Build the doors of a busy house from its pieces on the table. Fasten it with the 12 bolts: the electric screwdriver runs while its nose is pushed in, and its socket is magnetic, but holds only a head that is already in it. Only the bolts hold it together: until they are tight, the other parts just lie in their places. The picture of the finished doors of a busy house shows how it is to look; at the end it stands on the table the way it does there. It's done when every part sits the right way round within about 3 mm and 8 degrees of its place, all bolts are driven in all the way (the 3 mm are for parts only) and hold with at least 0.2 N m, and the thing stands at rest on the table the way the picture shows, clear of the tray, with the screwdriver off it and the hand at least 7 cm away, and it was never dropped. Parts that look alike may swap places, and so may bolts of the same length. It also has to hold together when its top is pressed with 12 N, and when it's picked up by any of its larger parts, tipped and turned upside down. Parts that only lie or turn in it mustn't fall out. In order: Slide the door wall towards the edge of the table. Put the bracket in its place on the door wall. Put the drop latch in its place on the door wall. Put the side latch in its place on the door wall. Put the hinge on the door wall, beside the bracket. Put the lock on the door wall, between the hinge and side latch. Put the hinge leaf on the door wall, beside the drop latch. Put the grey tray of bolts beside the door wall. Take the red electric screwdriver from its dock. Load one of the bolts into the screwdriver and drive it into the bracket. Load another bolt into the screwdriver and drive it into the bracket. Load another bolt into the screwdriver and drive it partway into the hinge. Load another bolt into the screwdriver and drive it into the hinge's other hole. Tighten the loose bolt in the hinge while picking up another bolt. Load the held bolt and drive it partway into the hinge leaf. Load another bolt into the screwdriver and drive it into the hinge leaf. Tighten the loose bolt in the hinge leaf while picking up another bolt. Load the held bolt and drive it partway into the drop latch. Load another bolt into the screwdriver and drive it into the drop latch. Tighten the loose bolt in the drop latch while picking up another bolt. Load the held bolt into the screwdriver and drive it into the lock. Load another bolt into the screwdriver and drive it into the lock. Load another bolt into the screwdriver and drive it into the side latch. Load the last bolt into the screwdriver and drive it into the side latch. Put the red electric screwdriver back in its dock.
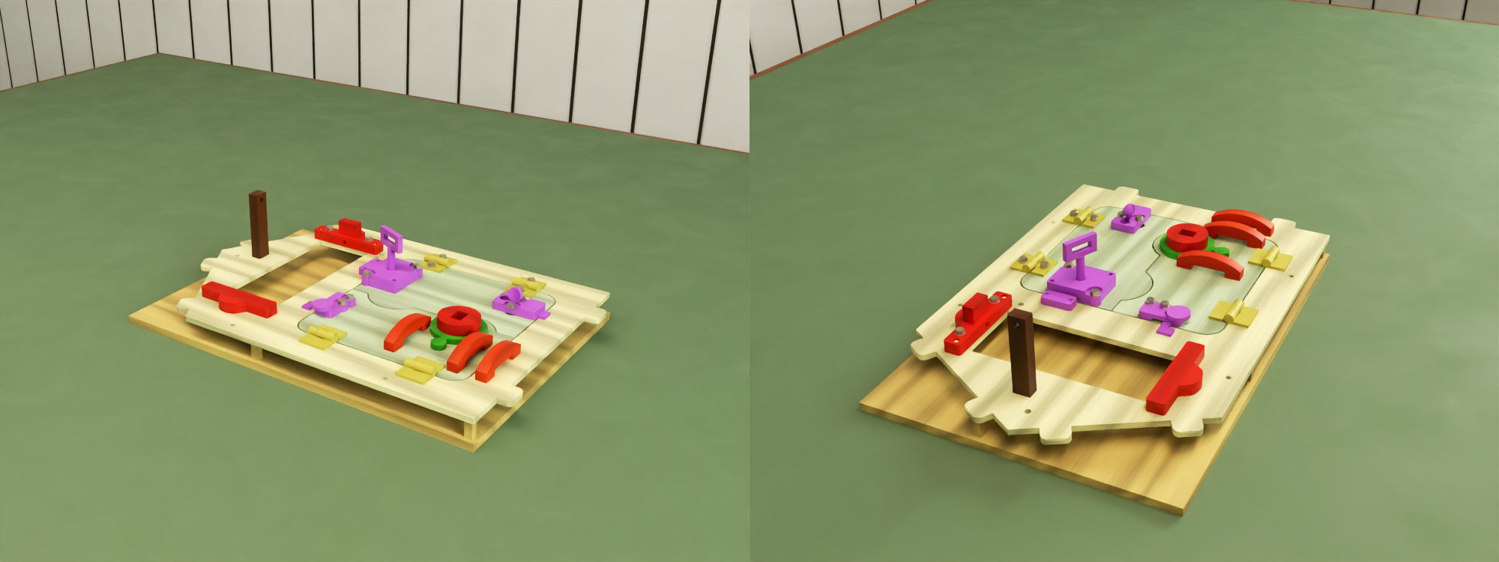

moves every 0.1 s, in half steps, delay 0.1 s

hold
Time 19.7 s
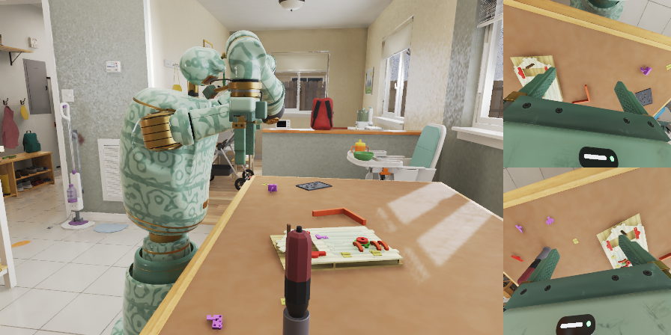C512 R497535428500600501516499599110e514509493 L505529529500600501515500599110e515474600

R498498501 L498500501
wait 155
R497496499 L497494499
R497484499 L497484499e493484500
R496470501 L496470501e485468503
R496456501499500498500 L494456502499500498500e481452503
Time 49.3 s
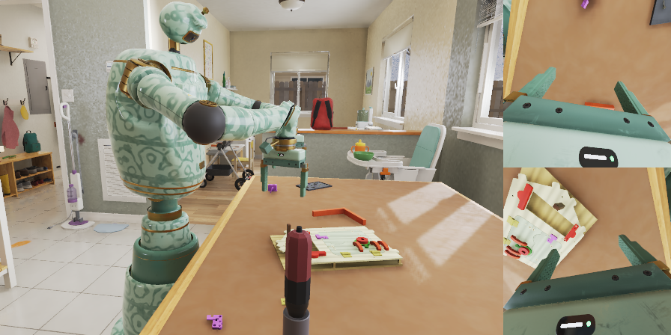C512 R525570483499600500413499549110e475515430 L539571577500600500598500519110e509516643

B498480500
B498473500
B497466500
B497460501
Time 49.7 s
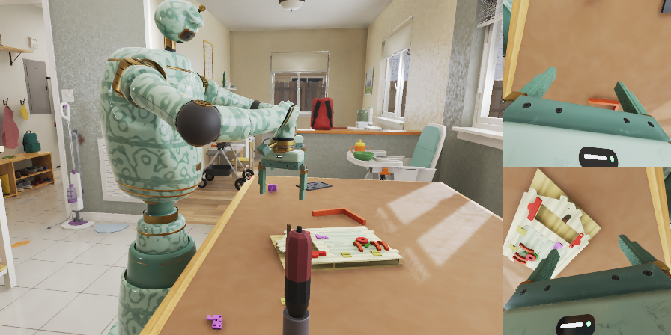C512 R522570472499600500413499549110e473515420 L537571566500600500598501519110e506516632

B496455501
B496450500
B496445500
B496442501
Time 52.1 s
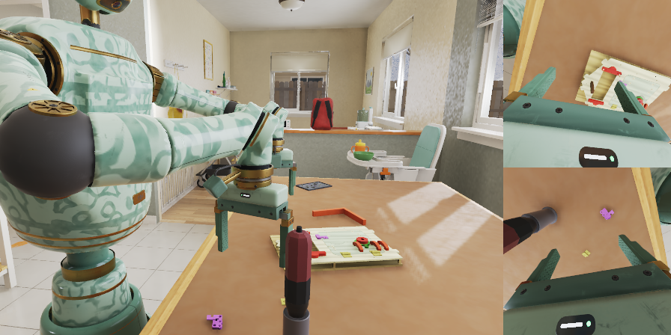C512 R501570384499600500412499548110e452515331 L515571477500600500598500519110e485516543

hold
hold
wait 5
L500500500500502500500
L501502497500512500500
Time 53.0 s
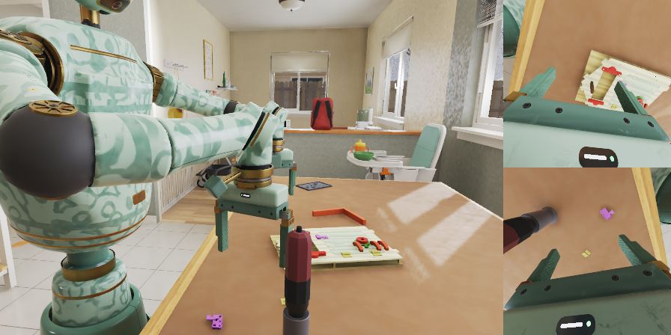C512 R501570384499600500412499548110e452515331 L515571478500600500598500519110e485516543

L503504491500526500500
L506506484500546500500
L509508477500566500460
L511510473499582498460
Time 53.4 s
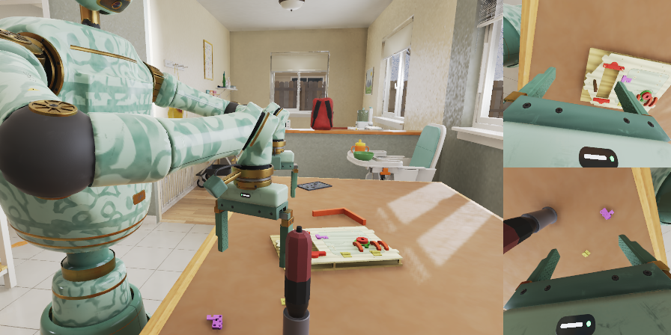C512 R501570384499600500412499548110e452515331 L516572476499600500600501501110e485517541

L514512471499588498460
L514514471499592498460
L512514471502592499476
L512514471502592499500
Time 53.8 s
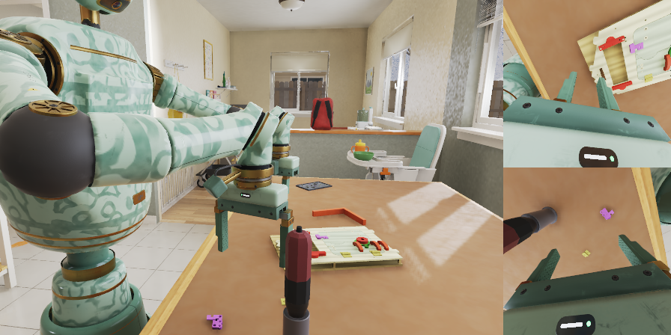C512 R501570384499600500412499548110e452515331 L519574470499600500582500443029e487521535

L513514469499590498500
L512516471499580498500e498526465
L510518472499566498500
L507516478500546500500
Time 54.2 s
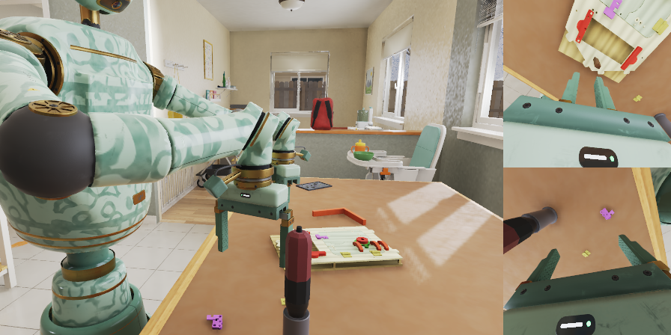C512 R501570384499600500412499548110e452515331 L521578464500600500533500406029e487525528

L506514487500526500500
L503506493499510498500
L501502497499502498500
hold
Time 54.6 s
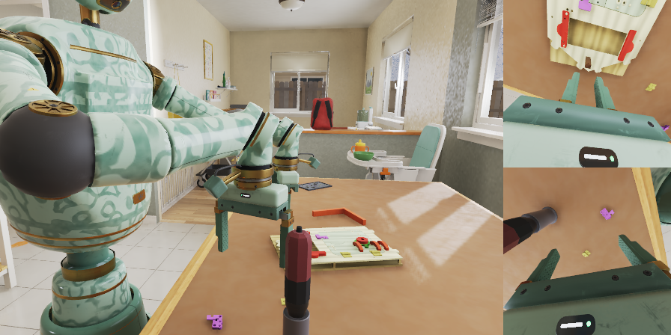C512 R501570384499600500412499548110e452515331 L522581460499600500510500401029e487528523

hold
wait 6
L501502502
L507508503
L512516504
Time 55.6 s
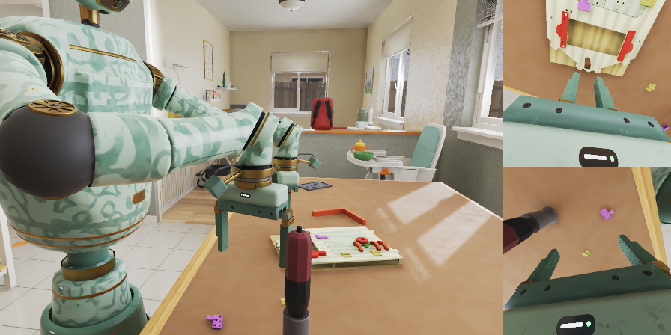C512 R501570384499600500412499548110e452515331 L523581461500600500510500401029e487528523

L515526504500498500500
L512534504
L506540501
L503536501
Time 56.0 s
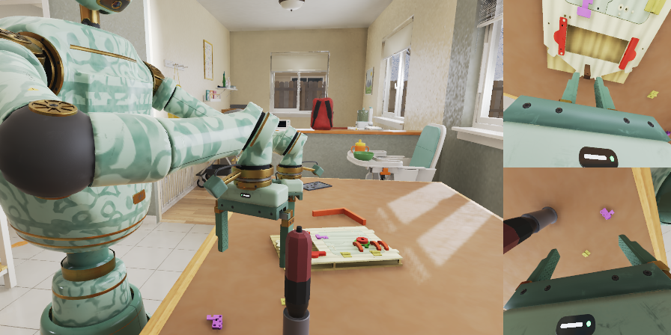C512 R501570384499600500412499548110e452515331 L526587461499600500511500401029e486530522

L500530500
L501516502
L498506501
hold
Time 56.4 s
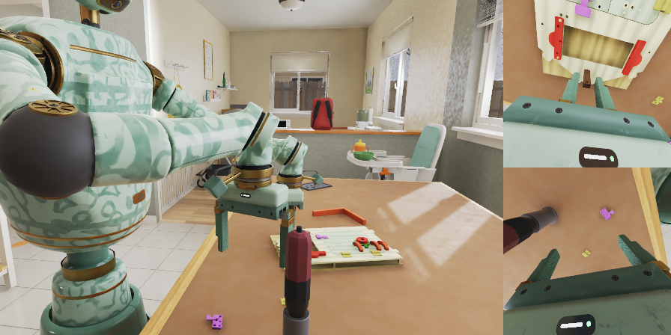C512 R501570384499600500412499548110e452515331 L526592461500600500511500401029e485533520

L500500500
L500500500
L500500500500500500471
hold
hold
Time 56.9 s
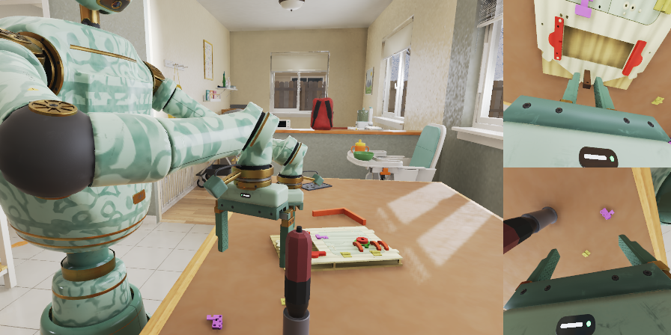C512 R501570384499600500412499548110e452515331 L526593461500600500511500401011e485533520

hold
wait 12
L496498501
L491498501
L483498504
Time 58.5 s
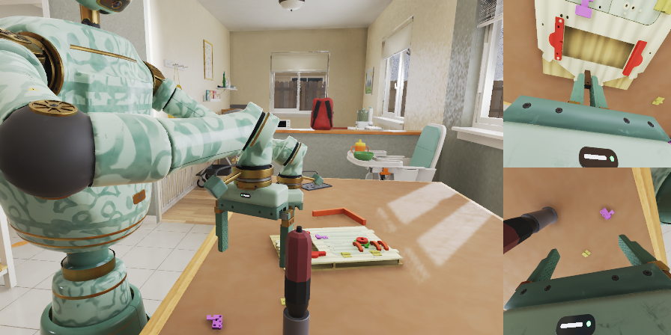C512 R502570384499600500412499548110e452515331 L525593461500600500511500401011e485533521

L473498503
L466498506
L458498506
L456500506
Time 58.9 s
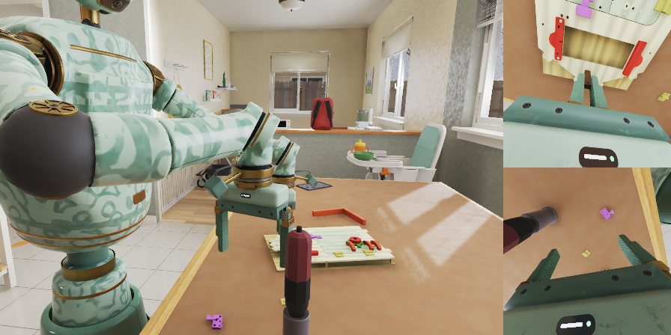C512 R502570384499600500412499548110e452515331 L520593462500600500511500401011e483534524

L457500505
L457500505
L457500507
L455500508500500500500
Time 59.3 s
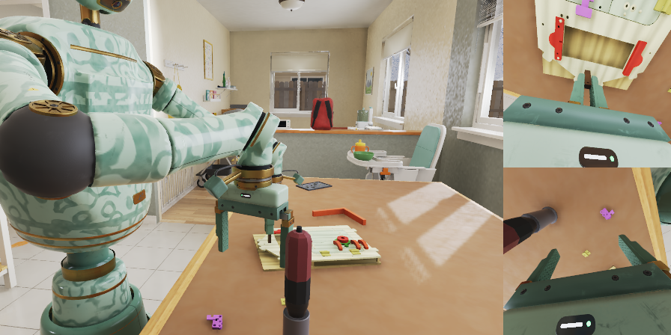C512 R502570384499600500412499548110e452515331 L512593463500600500511500401011e481535528

L455500508
L456500506
L456502506
L456502506
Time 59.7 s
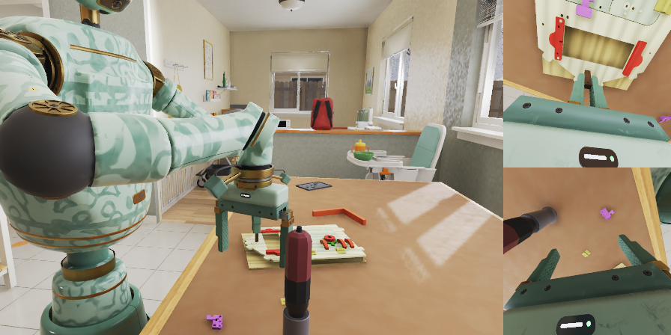C512 R502570384499600500412499548110e452515331 L503593465500600500512500401011e479535533

L457502507
L461500507
L467500505e488510511
L476500504
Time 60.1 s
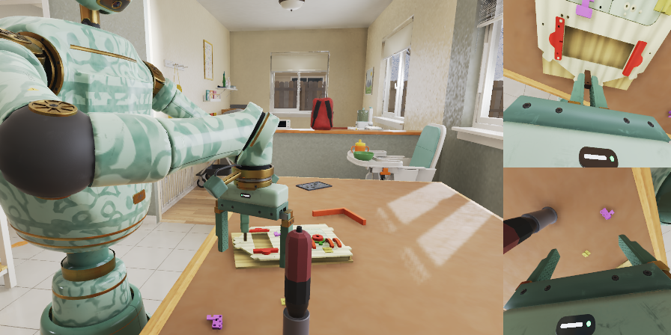C512 R502570384499600500412499548110e452515331 L495593466500600500511500401011e476537536

L487500502
L493500500
hold
L497500499500500500514
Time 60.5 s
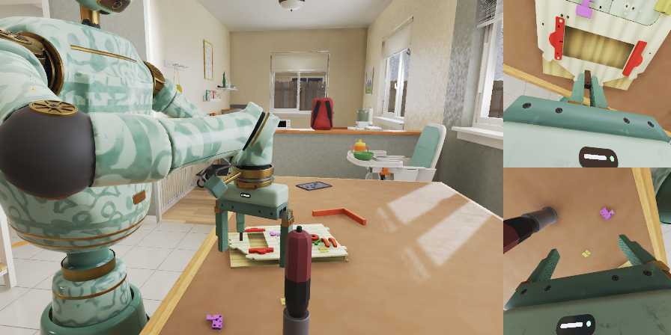C512 R502570384499600500412499548110e452515331 L493593467500600500511500401011e476537537

hold
hold
hold
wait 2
L500496500
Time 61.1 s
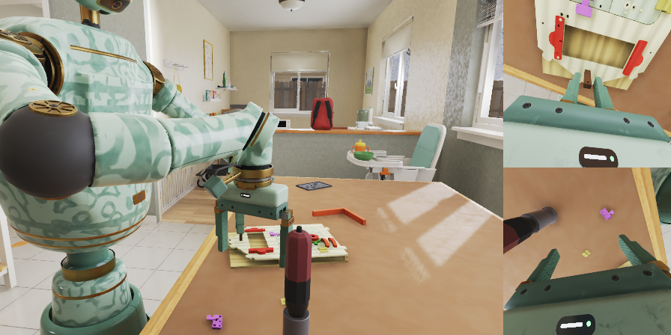C512 R501570384499600500412499548110e452515331 L493593467500600500511500401025e475537537

L498488501
L498476501
L501464502
L501456502
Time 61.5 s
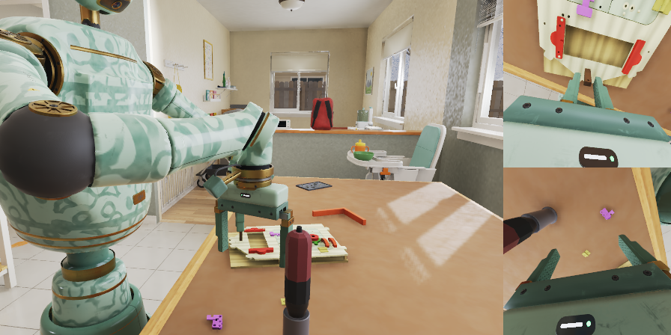C512 R501570384499600500412499548110e452515331 L493591467500600500511500401025e476536537

L500450500
L500456500
L498468501
L498482501
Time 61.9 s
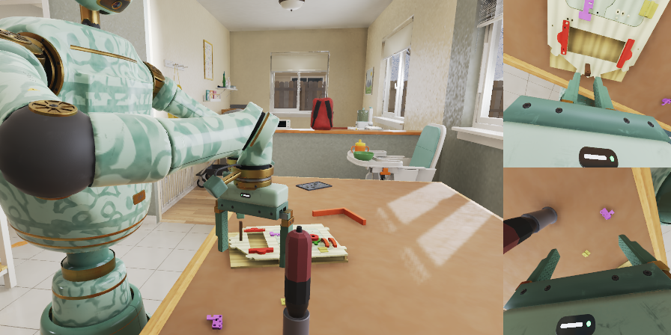C512 R501570384499600500412499548110e452515331 L493581467501600500511500401025e480531538

hold
hold
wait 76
R500496500
R501484497
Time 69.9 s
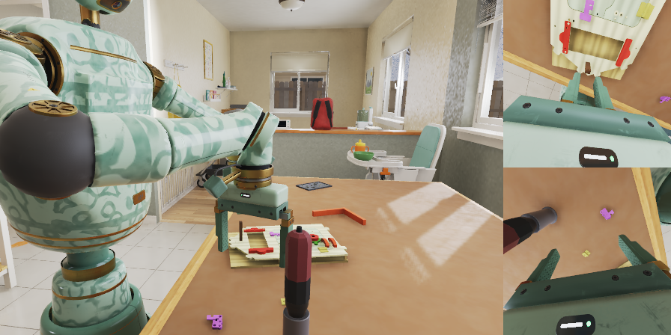C512 R501570384499600500412499548110e452515331 L493579467500600500511500401025e481529538

R501468494
R502442489
R502418484
R502402482
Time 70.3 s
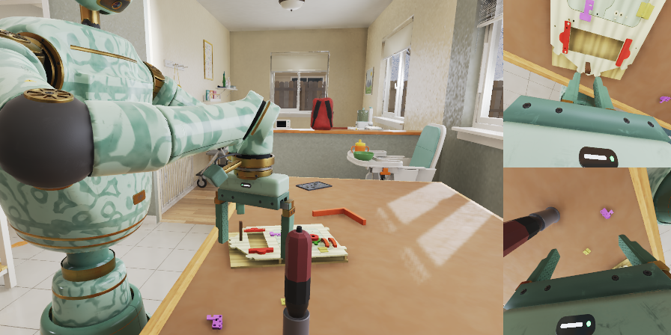C512 R502561382499600500412499548110e452508329 L493579467500600500511500401025e481529538

R502400477
R505412465
R509430448
R511456427
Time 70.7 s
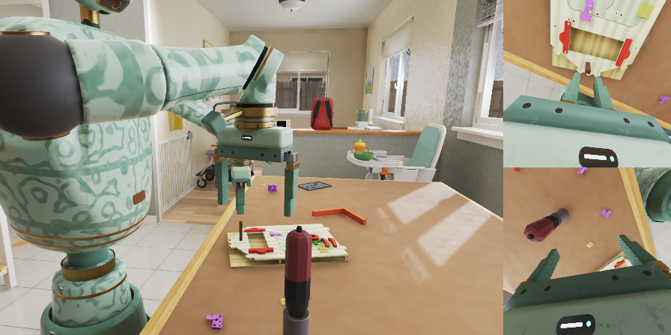C512 R503543376500600500412500548110e451497325 L493579467500600500511500401025e481529538

R516478410
R519494398
R519500396
R517500397
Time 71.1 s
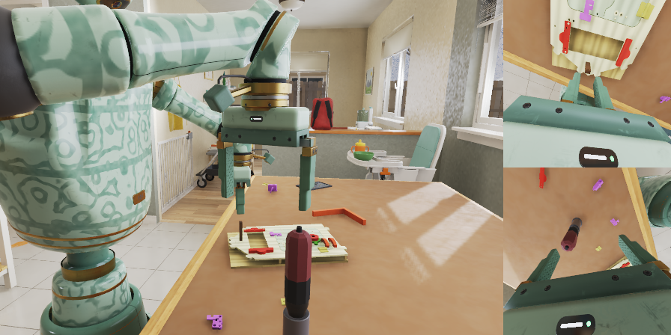C512 R506538360499600500412499548110e445496321 L493579467500600500511500401025e481529538

R517500397
R519500396
R519502398
R516510405e494516499
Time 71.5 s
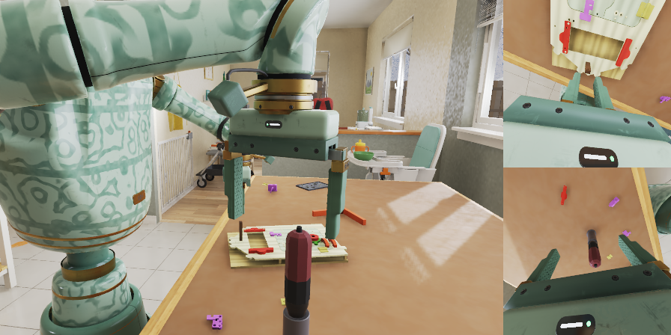C512 R510538338499600501412499548110e441497318 L493579467500600500511500401025e481529538

R514522416
R510548436
R507572457
R505590475
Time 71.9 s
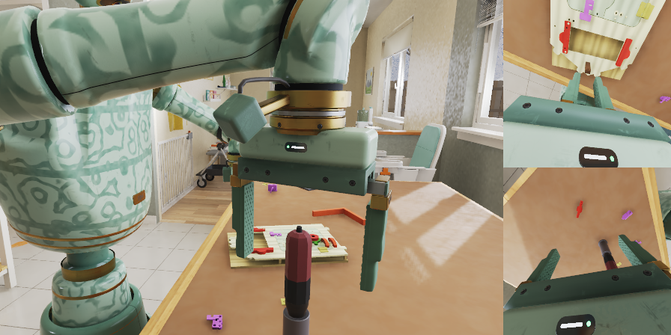C512 R512543321499600501412499548110e441500318 L493579467500600500511500401025e481529538

R506600484
R506608487
R506610487
R504602488
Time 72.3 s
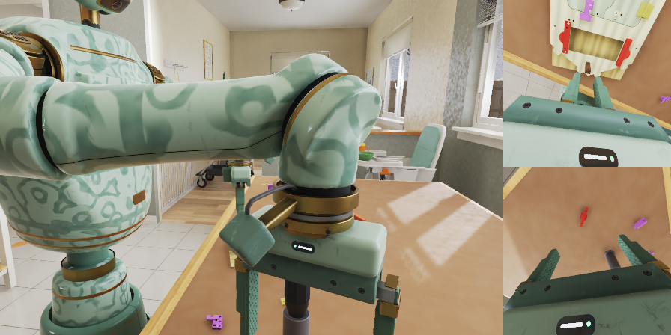C512 R514566315499600500412499548110e441512322 L493579467500600500511500401025e481529538

R501592490
R501570494
R501546497
R500522500
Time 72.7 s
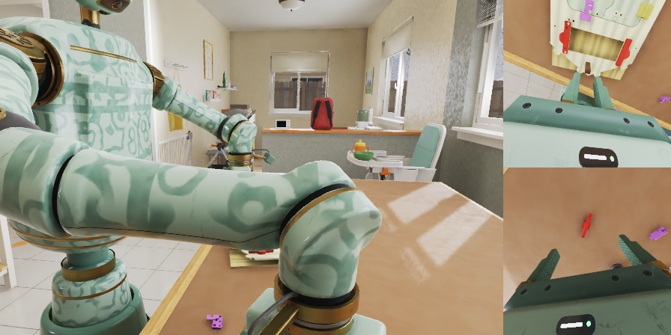C512 R514582313499600500412499548110e443517324 L493579467500600500511500401025e481529538

hold
hold
hold
hold
hold
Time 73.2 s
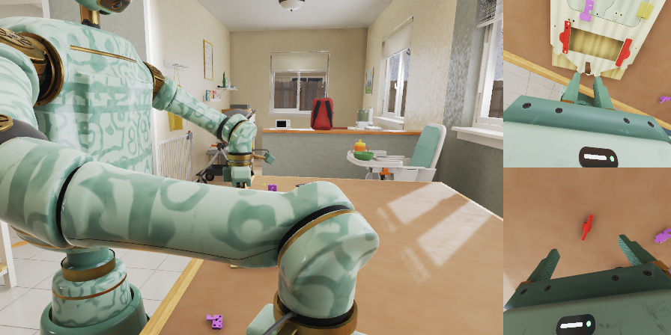C512 R514585313499600500412499548110e443518325 L493579467500600500511500401025e481529538

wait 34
R500500500500498500500
R499504498500486500500
R498508497500470500474
R494518494500446500500
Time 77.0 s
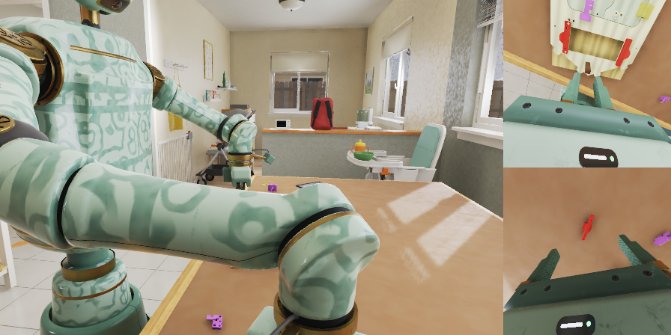C512 R514586313499600500409499542105e443519325 L493579467500600500511500401025e481529538

R493526493500426500488
R492530491502410499500
R492530491502408499500
R492534491500420500500
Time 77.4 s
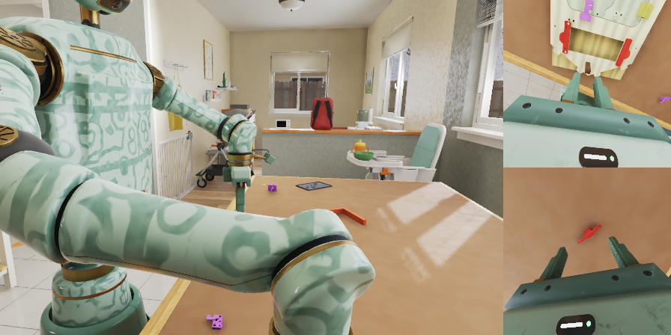C512 R513591312499600500401499489078e443521326 L493579467500600500511500401025e481529538

R494534494500440500500
R496526498500464500500
R497518499500484500500
hold
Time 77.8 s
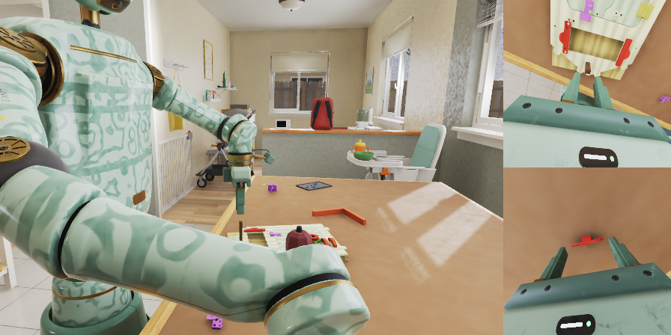C512 R511598311499600500412499453078e444524328 L493579467500600500511500401025e481529538

R500502500
hold
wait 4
R498500501
R498506501
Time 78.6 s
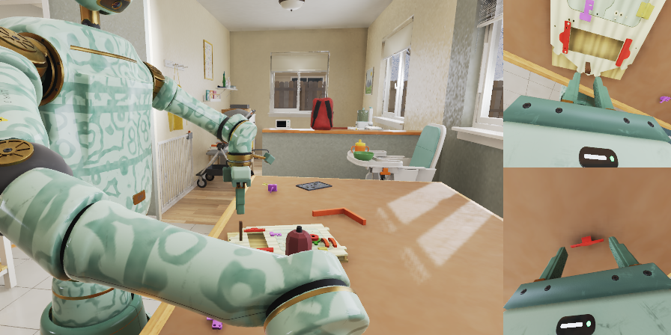C512 R511598311499600500412499453078e444524329 L493579467500600500511500401025e481529538

R498512501497500499500
R498518501
R498520501
R500518500
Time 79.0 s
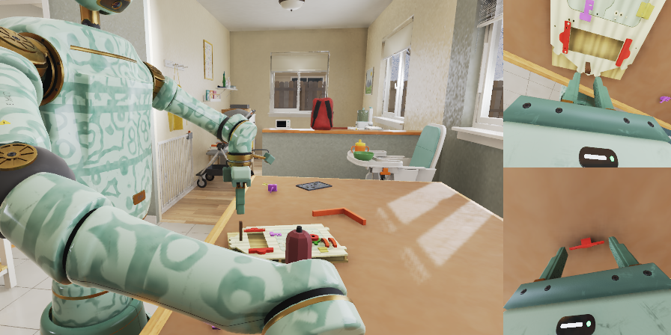C512 R511601311499600499412498453078e444525330 L493579467500600500511500401025e481529538

R501512502
hold
R498502501
R498500501500500500478
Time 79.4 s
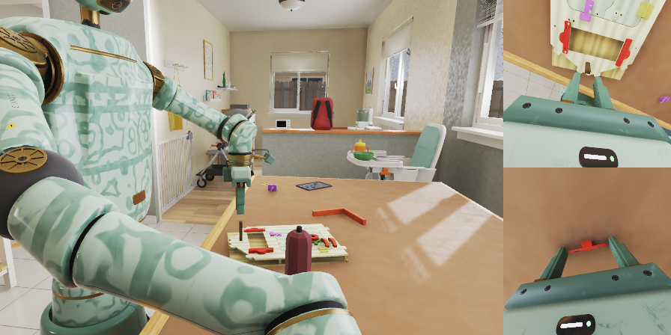C512 R511604311499600499412499453078e445527331 L493579467500600500511500401025e481529538

hold
hold
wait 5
R497498499
R497492499
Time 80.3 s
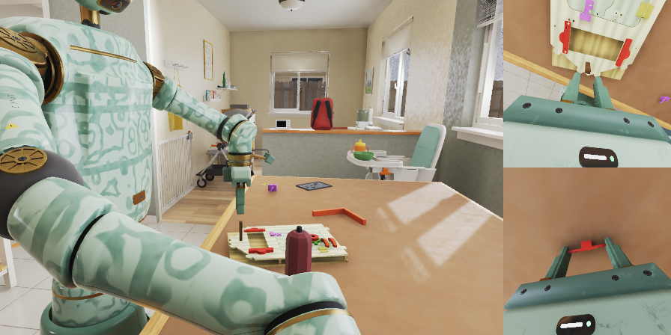C512 R511604311499600499412498453064e445527331 L493579467500600500511500401025e481529538

R500484500
R500468500
R497452499e486476476
R497450499
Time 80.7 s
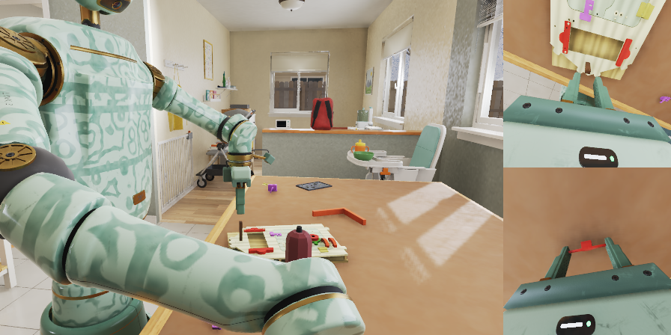C512 R511598311499600498412498453064e443524328 L493579467500600500511500401025e481529538

R500458500
R501476502
hold
hold
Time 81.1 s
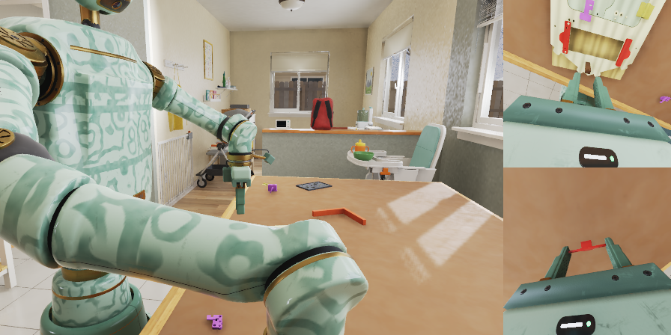C512 R511592311499600499412498453064e442522326 L493579467500600500511500401025e481529538

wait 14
R498496501
R498482501
R499466503
R502440506
